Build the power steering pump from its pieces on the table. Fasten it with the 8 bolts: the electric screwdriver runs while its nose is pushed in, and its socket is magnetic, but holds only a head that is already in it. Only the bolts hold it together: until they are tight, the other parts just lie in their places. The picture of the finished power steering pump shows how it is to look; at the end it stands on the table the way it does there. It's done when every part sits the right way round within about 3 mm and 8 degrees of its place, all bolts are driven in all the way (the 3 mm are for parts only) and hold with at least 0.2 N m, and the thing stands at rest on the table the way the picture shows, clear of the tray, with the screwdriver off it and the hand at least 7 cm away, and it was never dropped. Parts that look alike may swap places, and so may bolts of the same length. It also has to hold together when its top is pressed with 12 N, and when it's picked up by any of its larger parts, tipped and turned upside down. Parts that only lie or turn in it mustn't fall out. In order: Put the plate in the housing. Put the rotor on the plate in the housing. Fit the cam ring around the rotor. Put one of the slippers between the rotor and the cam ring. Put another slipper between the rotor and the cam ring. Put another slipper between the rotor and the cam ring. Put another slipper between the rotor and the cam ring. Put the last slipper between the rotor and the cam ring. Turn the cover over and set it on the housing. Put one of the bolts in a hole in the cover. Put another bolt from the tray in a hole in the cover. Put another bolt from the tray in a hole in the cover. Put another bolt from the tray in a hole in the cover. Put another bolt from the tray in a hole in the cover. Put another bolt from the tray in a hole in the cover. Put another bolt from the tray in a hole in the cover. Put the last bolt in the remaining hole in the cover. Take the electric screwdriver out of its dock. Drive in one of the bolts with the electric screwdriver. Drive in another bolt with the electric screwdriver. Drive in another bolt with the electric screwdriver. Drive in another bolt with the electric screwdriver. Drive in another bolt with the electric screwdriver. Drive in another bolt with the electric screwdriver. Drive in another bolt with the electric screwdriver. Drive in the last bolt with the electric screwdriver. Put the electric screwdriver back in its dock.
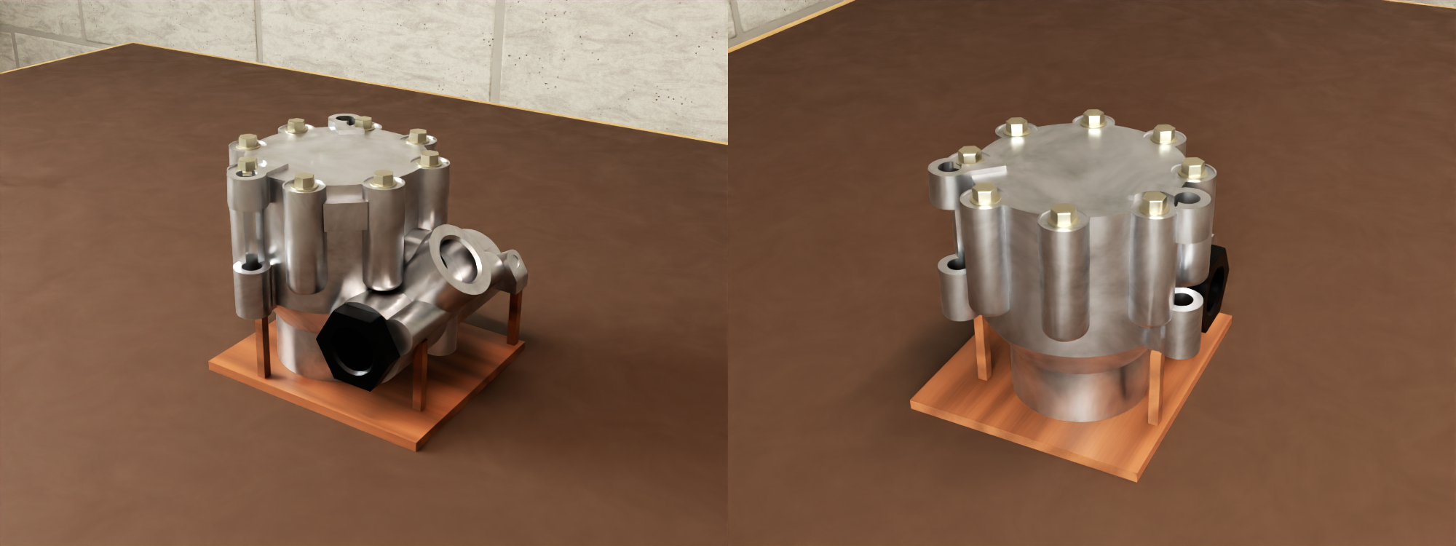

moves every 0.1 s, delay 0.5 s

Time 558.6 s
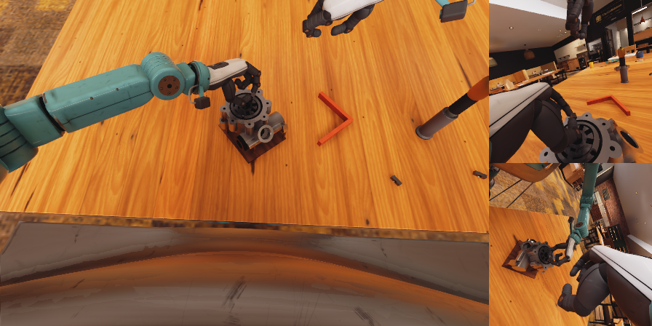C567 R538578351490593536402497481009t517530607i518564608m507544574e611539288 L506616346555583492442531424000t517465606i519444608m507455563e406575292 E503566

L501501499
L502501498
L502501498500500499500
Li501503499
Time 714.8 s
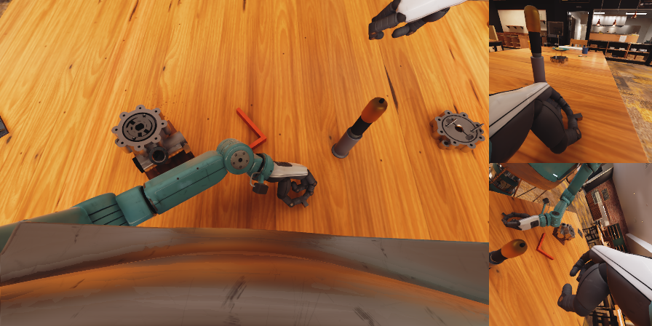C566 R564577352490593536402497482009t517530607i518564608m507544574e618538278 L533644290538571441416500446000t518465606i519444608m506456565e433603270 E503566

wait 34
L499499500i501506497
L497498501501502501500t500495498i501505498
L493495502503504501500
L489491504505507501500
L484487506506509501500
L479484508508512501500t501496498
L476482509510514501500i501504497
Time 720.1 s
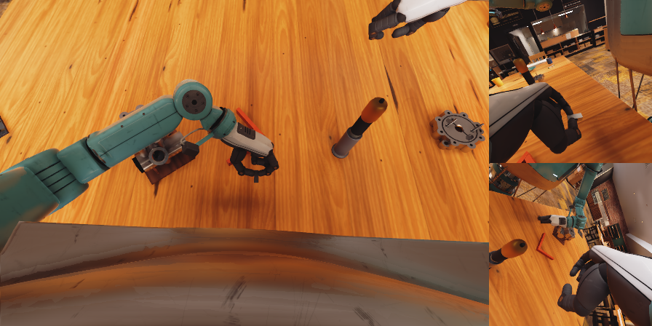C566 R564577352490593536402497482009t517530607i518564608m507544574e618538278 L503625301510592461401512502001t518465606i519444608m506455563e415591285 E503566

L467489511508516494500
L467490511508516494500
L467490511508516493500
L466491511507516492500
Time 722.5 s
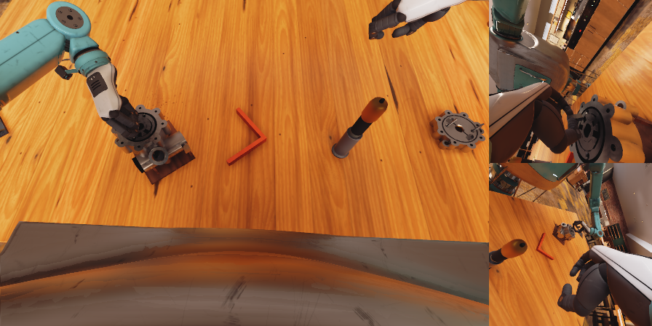C566 R564577352490593536402497482009t517530607i518564608m507544574e618538278 L437614326541590485473527592001t518465606i519444608m506455563e391565293 E503566

hold
hold
hold
Li500504498
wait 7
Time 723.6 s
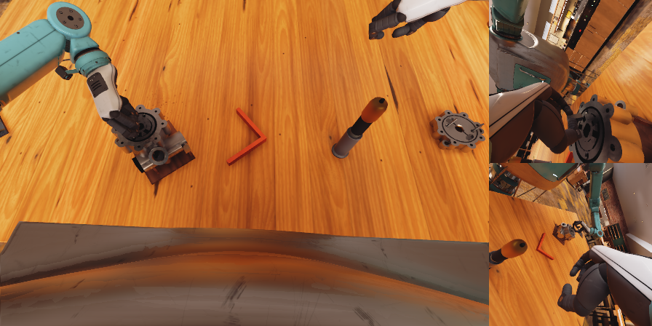C566 R564577352490593536402497482009t517530607i518564608m507544574e618538278 L437615326540590485472527592001t518465606i519444608m506455562e391565293 E503566

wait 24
Li501504498
hold
hold
hold
hold
hold
hold
hold
hold
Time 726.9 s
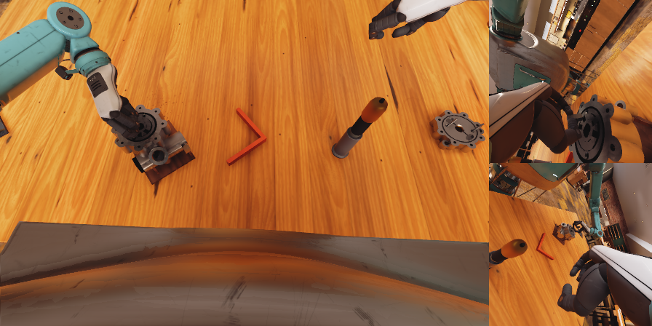C566 R564577352490593536402497482009t517530607i518564608m507544574e618538278 L437615326540590485472527592001t518465606i519444608m506455562e391565293 E503566

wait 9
L500501500
L501502500498499500500
L501503500
L501503500498499499500
L501503500
L501502501
L502502501
L502501501
hold
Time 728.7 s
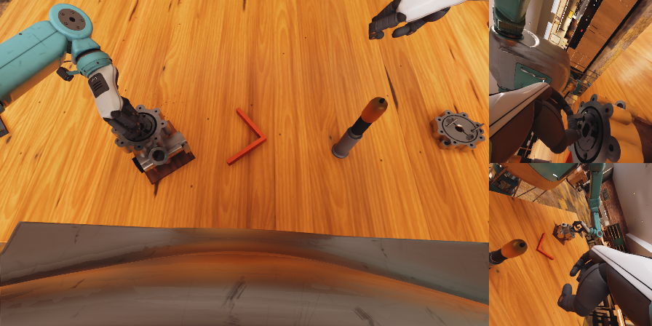C566 R564577352490593536402497482009t517530607i518564608m507544574e618538278 L437615326541590484472529591001t518465606i519444608m506455562e392566293 E503566

hold
L500500501501500497500
L499500501501500494500
L498500500502500492500e497499497
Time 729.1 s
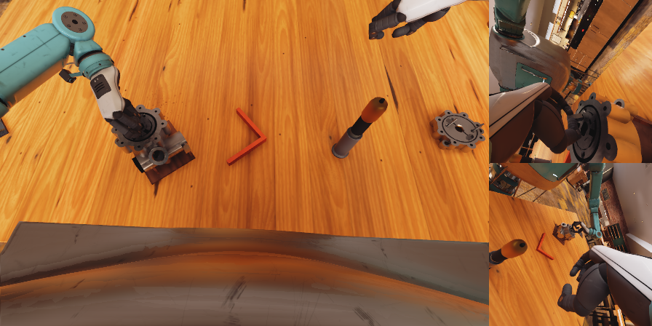C566 R564577352490593536402497482009t517530607i518564608m507544574e618538278 L438616326541589483471530591001t518465606i519444608m506455562e393566294 E503566

L497500500502500490500
L497500500503501488500
L498500499503501488500
L498500499504502489500
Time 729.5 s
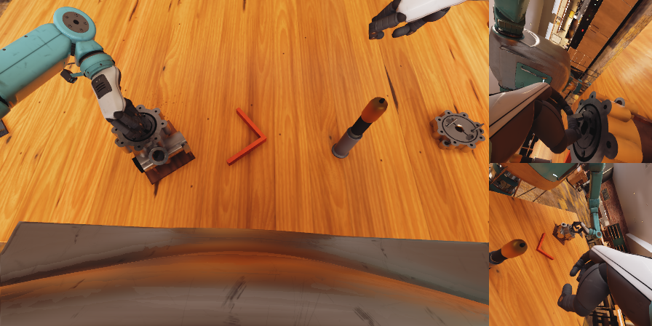C566 R564577352490593536402497482009t517530607i518564608m507544574e618538278 L438616326543589484472530591001t518465606i519444608m506455562e393566294 E503566

L497500499505503489500
L498500499505503490500
L498501499504502492500
L498501499504499494500
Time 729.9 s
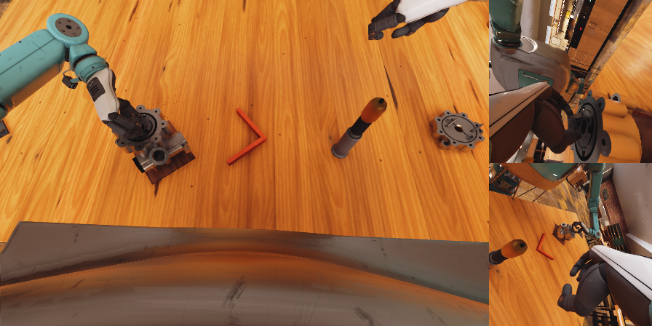C566 R568577351490593536402497481009t517530607i518564608m507544574e623538277 L442617324555582486476531592001t518465606i519444608m506455562e396568290 E503566

L498501499504497496500
L499500499503496497500
L499500499503496497500
L499501499504496497500
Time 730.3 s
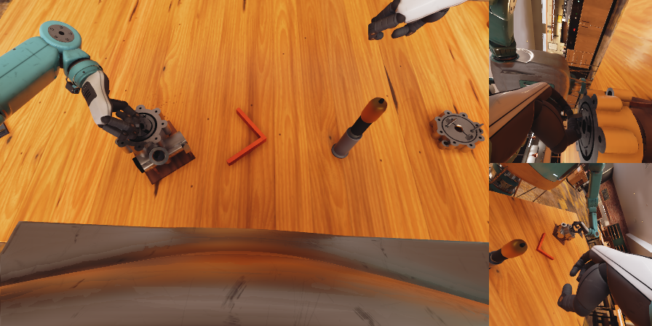C566 R568577351490593536402497481009t517530607i518564608m507544574e623538277 L442616324567574489484528595001t518465606i519444608m506455562e396569288 E503566

L499501498504497497500
L499501498504499499500
L500501499506501501500
L501501499506503503500
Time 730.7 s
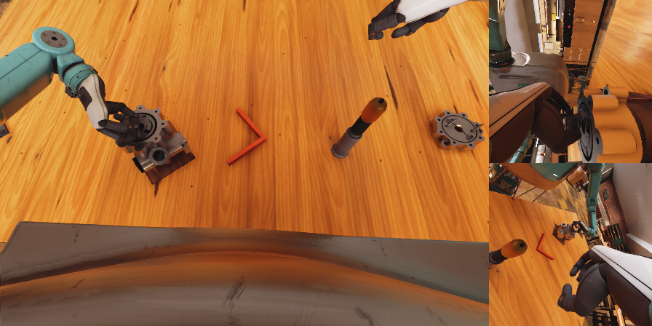C566 R568577351490593536402497481009t517530607i518564608m507544574e623538277 L441617324572569495483524596001t518465606i519444608m506455562e393570285 E503566

L500500499504503503500
L500500499503502502500
hold
L500500500
